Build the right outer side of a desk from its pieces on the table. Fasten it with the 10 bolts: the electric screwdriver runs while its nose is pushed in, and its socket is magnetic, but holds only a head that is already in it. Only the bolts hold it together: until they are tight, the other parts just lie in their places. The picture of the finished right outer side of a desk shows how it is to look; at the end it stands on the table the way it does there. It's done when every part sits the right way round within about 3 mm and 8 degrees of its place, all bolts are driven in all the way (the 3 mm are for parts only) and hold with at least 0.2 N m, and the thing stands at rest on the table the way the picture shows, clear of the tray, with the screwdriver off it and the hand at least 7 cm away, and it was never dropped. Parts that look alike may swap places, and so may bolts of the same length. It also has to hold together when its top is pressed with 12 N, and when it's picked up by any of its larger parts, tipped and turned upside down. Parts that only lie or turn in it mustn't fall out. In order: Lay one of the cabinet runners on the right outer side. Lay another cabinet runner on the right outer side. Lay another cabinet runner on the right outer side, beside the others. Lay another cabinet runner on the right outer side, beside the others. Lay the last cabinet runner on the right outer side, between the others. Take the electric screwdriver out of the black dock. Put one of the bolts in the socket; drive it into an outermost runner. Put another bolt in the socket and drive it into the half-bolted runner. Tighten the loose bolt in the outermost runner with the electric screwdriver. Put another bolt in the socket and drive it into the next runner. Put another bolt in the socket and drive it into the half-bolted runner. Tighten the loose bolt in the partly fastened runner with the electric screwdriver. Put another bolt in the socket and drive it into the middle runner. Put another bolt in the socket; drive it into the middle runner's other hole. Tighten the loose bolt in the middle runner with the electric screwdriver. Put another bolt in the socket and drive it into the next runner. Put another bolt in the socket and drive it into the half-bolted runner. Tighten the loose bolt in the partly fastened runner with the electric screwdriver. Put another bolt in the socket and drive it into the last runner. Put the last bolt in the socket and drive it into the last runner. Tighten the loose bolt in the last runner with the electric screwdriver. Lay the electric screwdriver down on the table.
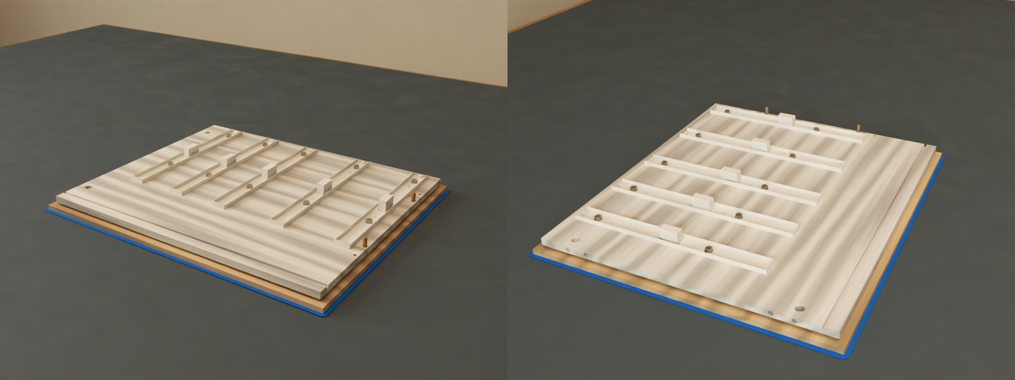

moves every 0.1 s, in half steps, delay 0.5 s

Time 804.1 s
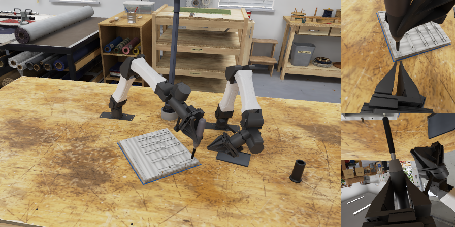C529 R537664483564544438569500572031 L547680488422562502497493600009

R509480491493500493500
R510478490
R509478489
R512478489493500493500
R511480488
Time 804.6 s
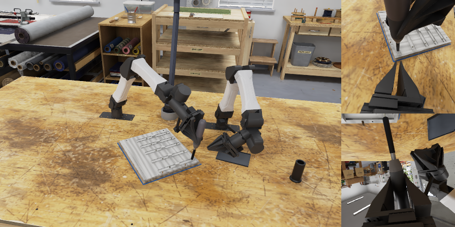C529 R536665483564544438569500572031 L547680488422562502497493600009

R511478488
R507476493488500489500
R498470501482502481500
R490470510476502476500
R483476517474502474500
R483480514477500477500
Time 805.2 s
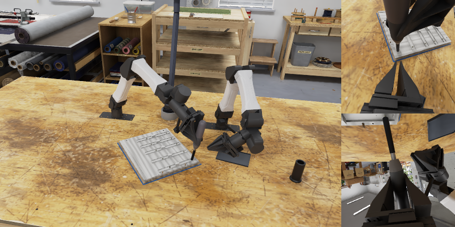C529 R537666483564545438569500572031 L547680488422562502497493600009

R491482509
hold
hold
hold
hold
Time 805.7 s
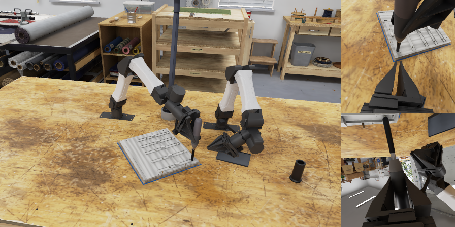C529 R534665486567533434570500571031 L547680488422562502497493600009

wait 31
R500496500499500498500
R495512503505500504500
R491534511511500509500
R485558520518500515500
R476578524522500521500
R469596532527500525500
R470598533528500527500
hold
hold
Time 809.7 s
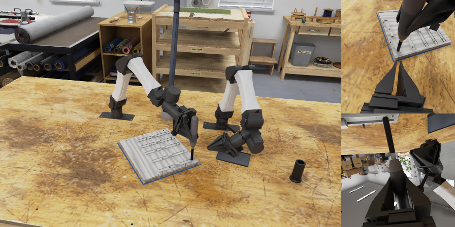C529 R532666487569528433570500571031 L547680488422562502497493600009

hold
R469590532
hold
hold
hold
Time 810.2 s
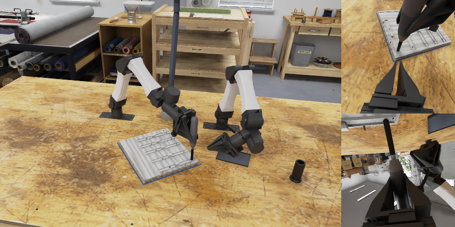C529 R532667488568528433570500571031 L547680488422562502497493600009

hold
hold
hold
hold
hold
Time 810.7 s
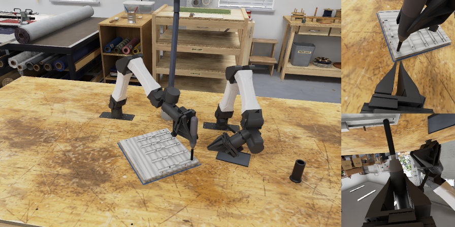C529 R532668488568528433570500571031 L547680488422562502497493600009

hold
hold
hold
hold
hold
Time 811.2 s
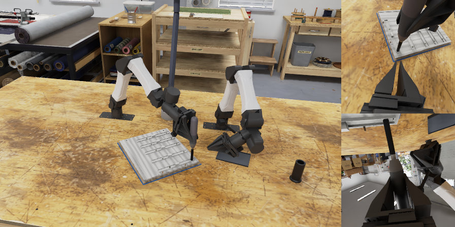C529 R532668488568528433570500571031 L547680488422562502497493600009

hold
hold
hold
hold
hold
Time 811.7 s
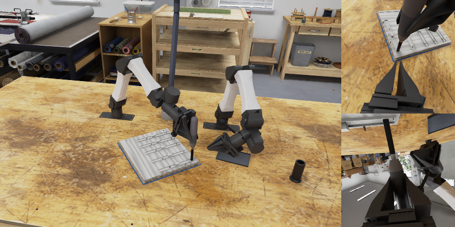C529 R532668488568528433570500571031 L547680488422562502497493600009

hold
hold
R472584529
R479560519521502517500
R489526508511502509500
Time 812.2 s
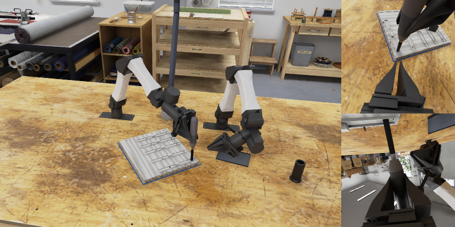C529 R532668488568528433570500571031 L547680488422562502497493600009

R497504502504500502500
R501486494499500498500
R504484495498500497500
hold
hold
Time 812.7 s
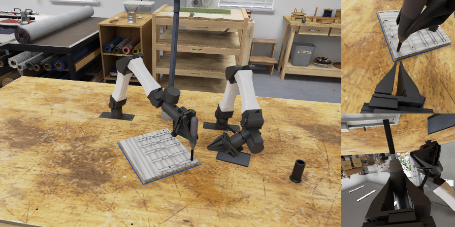C529 R532667488569528433570501572031 L547680488422562502497493600009

hold
hold
hold
hold
hold
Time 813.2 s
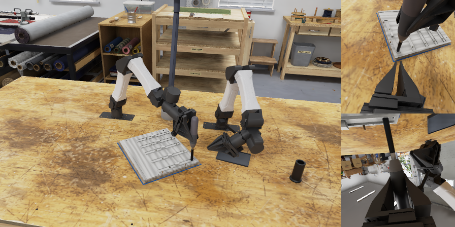C529 R532666487569527432570501571031 L547680488422562502497493600009

hold
hold
hold
hold
hold
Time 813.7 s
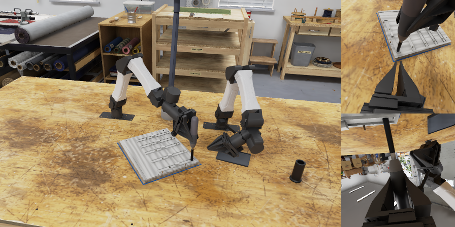C529 R532666487569527433570501571031 L547680488422562502497493600009

hold
hold
hold
hold
hold
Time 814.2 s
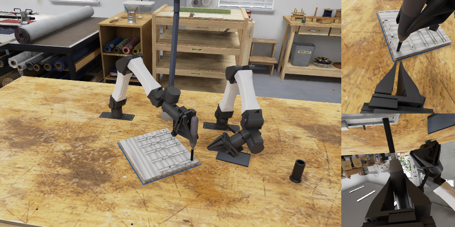C529 R532666487569527433570501571031 L547680488422562502497493600009

hold
hold
hold
hold
hold
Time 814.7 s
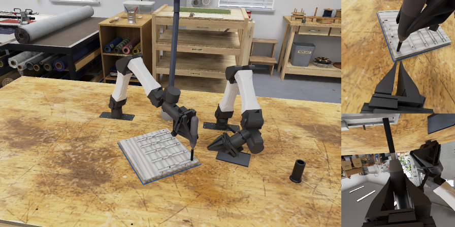C529 R532666487569527433570501571031 L547680488422562502497493600009

hold
hold
hold
hold
hold
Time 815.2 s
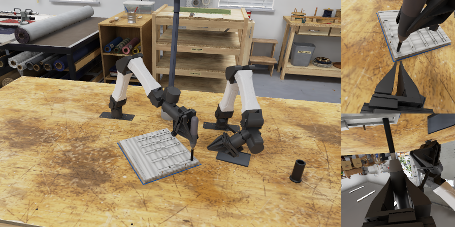C529 R532666487569527433570501571031 L547680488422562502497493600009

hold
hold
hold
hold
hold
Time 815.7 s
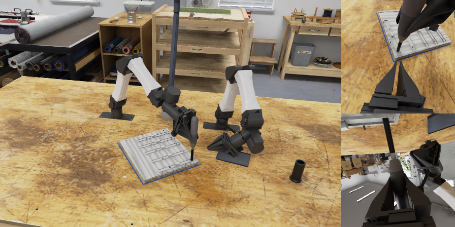C529 R532666487569527433570501571031 L547680488422562502497493600009

hold
hold
hold
hold
hold
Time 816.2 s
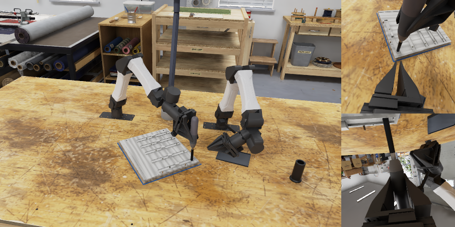C529 R532666487569527433570501571031 L547680488422562502497493600009

hold
hold
hold
hold
hold
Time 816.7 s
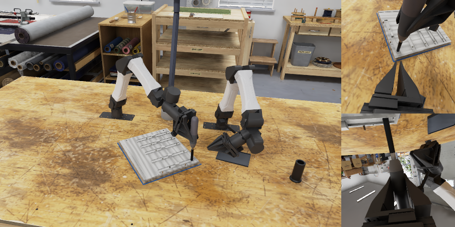C529 R532666487569527433570501571031 L547680488422562502497493600009

hold
hold
hold
hold
hold
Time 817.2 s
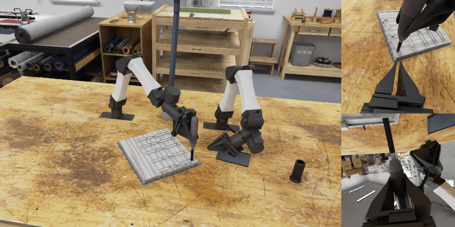C529 R532666487569527433570501571031 L547680488422562502497493600009

hold
hold
hold
hold
hold
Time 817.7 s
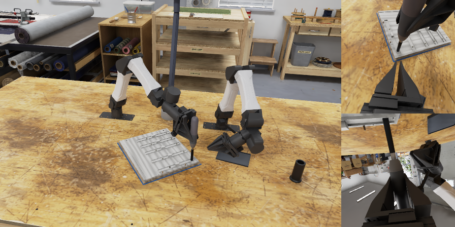C529 R532666487569527433570501571031 L547680488422562502497493600009

hold
R505480497497500495500
R507464493491500491500
R509452489490500490500
R510444490490500490500
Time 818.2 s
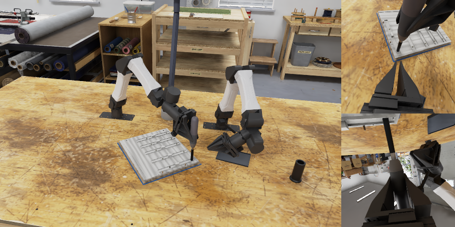C529 R532666487569527433570501571031 L547680488422562502497493600009

R509438491
R507438493
R507440493 L496502498
R502446489 L487502492
R495450489490502490500 L475502486
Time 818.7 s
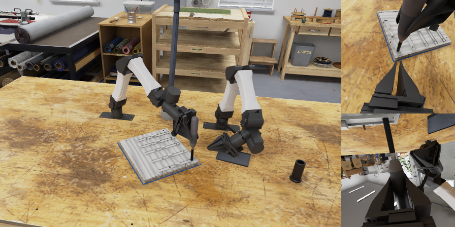C529 R532665487569527433570500571031 L547680488422562502497493600009

R481452487486506488500 L458502478502500499500
R461452483481510484500 L442502470
R440454481476514480500 L426500461
R422458479471516476500 L421500457500500500500
R410464480467518474500 L425500459
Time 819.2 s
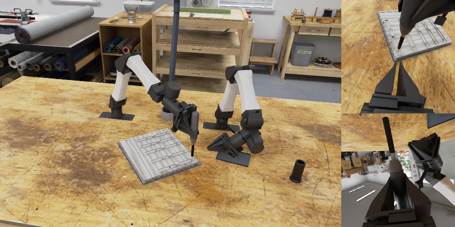C529 R532659487569527432570500571031 L546680488422562502497494600009

R411474481466518475500 L437502469
R423482483467516477500 L452502477501500502500
R441488485472510481500 L470500485
R463486489477506484500
R481484491
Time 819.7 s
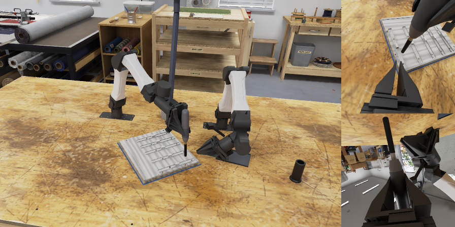C529 R521657484564518425576501565031 L533680481422563502497493600009

R494482495 L499500498
R502476496
hold
R502466496
R502464496
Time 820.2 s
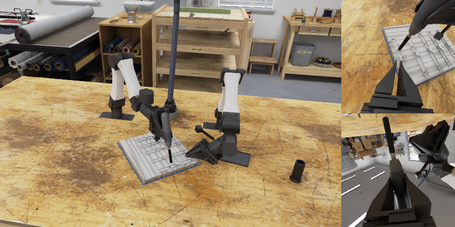C529 R504661482557500418582502557031 L523681476422562503498493600009

hold
hold
hold
hold
hold
hold
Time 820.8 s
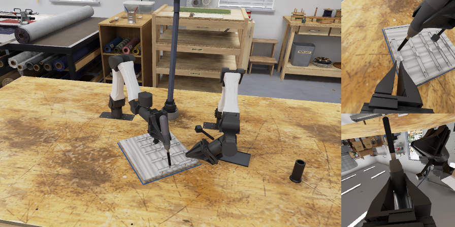C529 R503664481556500417583502556031 L523680476422562503498493600009

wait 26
R501466494
R498470494
R499476496
R500478497490500492500
R502478496491500494500
R504476495
R504478495492500496500
R504480495
R503478493
R501476492494500495500
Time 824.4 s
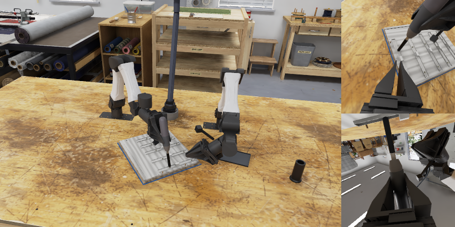C529 R502666481556500417583501556031 L523680476422562503498493600009

R512472482504500502500
R523470470514500510500
R526474460524498517500
R525476458524500517500
R523476470515500511500
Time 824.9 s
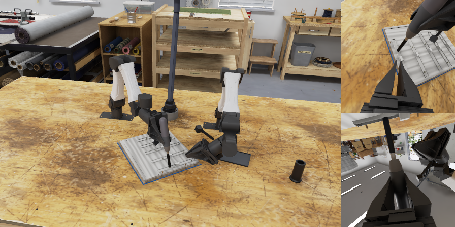C529 R502666481556500417583502556031 L523680476422562503498493600009

hold
R505474489495500496500
hold
hold
hold
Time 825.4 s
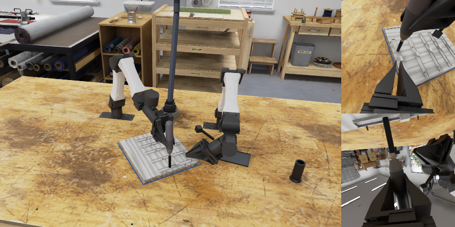C529 R507666475555524420582501557031 L523680476422562503498493600009

hold
hold
hold
hold
hold
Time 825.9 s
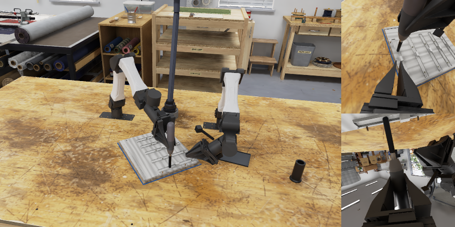C529 R507666474555527421582501557031 L523680476422562503498493600009

hold
hold
hold
hold
hold
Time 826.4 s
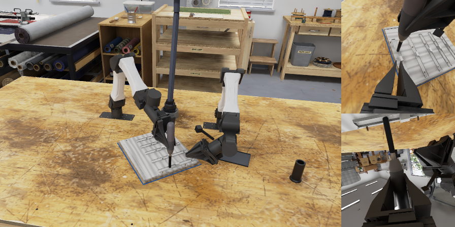C529 R507666474555527421582501557031 L523680476422562503498493600009

hold
hold
hold
hold
hold
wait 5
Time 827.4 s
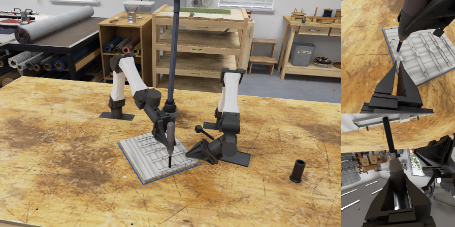C529 R507666474555527421582501557031 L523680476422562503498493600009

hold
hold
hold
hold
hold
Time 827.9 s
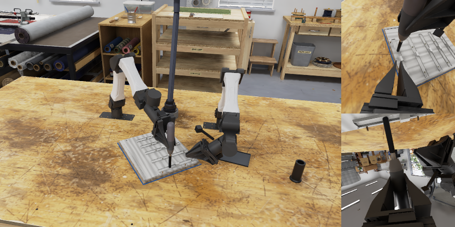C529 R507666474555527421582501557031 L523680476422562503498493600009

R502486496496500498500
R499502498504500502500
R495524506511500505500
R490548517517500510500
R484570526523500516500
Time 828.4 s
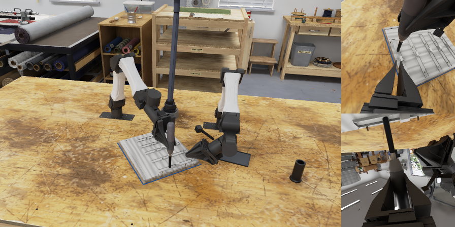C529 R507666474555527421582501557031 L523680476422562503498493600009

R476590536530500518500
R474598540534500520500
R474594540
hold
hold
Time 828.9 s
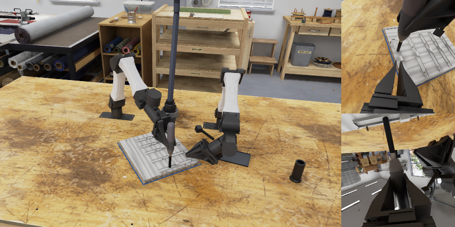C529 R507666474555529421582501557031 L523680476422562503498493600009

hold
hold
hold
hold
hold
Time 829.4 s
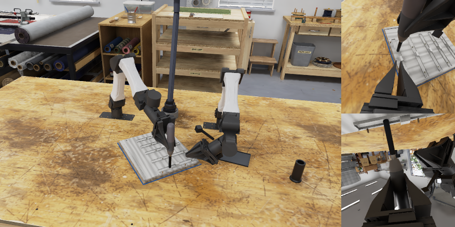C529 R507668474555529421582501557031 L523680476422562503498493600009

hold
hold
hold
hold
hold
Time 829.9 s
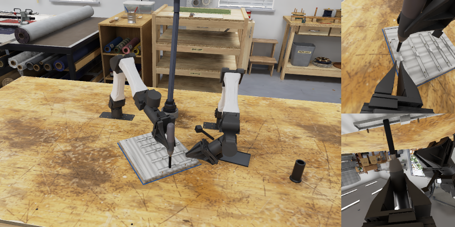C529 R507668474555529421582501557031 L523680476422562503498493600009

hold
hold
R476588539
hold
hold
